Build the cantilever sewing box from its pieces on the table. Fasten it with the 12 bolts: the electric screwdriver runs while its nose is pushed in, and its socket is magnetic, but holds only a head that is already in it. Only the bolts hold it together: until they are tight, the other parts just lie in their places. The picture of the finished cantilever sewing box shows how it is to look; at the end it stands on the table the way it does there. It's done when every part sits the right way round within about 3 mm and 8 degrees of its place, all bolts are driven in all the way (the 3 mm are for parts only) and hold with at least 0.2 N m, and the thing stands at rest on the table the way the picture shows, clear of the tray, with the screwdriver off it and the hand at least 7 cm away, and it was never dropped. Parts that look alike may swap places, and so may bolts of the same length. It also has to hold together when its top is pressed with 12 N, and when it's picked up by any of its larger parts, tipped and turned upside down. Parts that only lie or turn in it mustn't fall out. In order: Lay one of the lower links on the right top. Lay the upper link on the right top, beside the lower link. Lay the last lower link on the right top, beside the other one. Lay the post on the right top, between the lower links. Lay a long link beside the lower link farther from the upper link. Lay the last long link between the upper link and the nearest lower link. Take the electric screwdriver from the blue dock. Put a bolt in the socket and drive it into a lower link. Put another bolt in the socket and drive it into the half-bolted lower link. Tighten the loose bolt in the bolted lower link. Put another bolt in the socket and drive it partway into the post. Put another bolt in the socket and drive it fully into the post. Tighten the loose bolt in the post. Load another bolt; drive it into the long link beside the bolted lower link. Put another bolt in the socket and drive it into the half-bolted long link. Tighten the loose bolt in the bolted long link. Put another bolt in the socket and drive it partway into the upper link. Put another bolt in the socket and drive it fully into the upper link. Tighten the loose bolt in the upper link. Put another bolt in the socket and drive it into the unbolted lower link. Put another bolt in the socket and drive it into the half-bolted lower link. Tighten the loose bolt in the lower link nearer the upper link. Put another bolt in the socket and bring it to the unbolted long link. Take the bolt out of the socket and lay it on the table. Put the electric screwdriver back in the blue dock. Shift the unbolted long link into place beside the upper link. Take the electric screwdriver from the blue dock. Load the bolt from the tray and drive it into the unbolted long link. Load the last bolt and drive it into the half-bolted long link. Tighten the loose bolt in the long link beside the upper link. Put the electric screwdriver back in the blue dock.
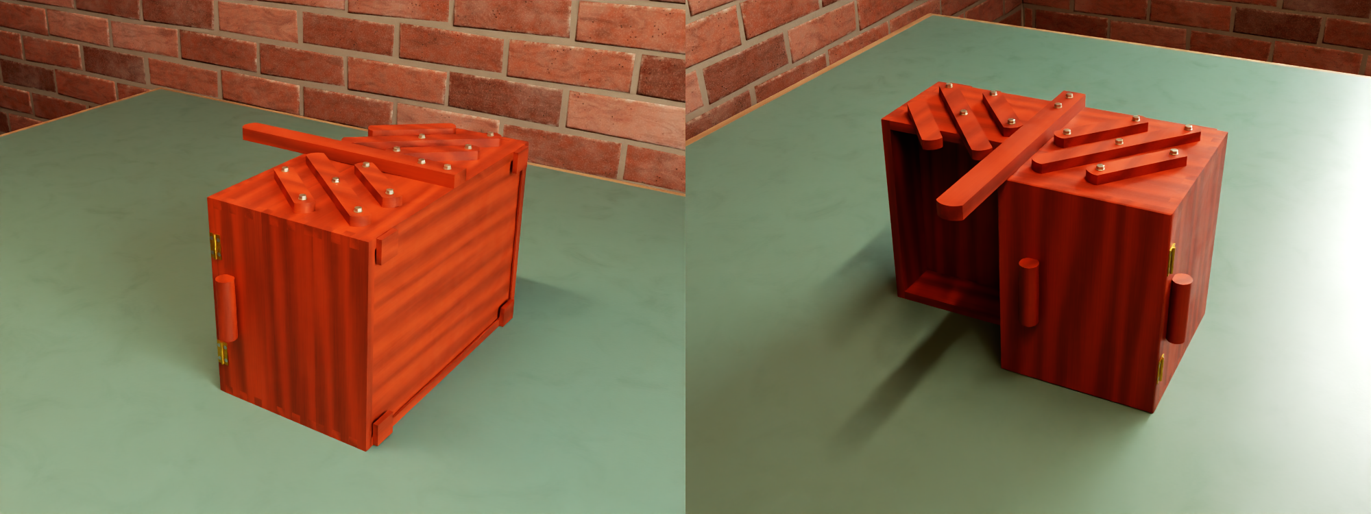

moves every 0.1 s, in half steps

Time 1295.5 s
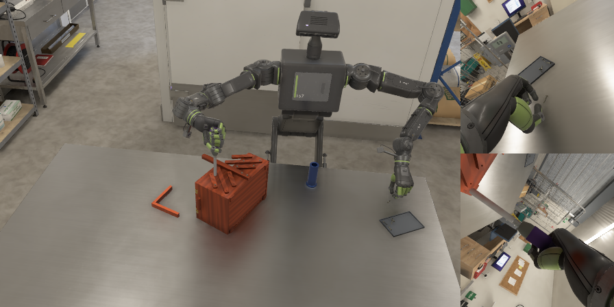C537 R489731569510513401599510511000t535563603i520537569m505536569r491533564l479538555e482743679 L674829620482598488485509598001t518465606i518441608m507457574r490460566l478461560e724753706

L504498505503426516500
L502498506504430515500
Ri501507488 L502498506505438512500
Rm500508490 L502498506503448510500
L501498504502462509500
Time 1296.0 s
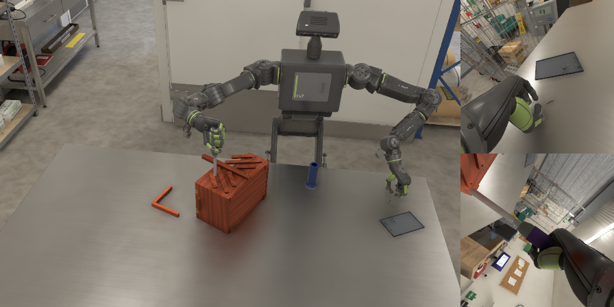C537 R489731568510513401599510511000t535563603i520537569m505536568r491533563l479537555e482743679 L675828621480596479433502574001t518465606i518441608m507457574r490460566l478461560e722759701

Rl500501500 L503500503502476506500
hold
Rm501508491 L501498502
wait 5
Rm500508491
hold
Ri501508489l501499500
hold
hold
hold
Rm499508491
hold
Rl500501500
hold
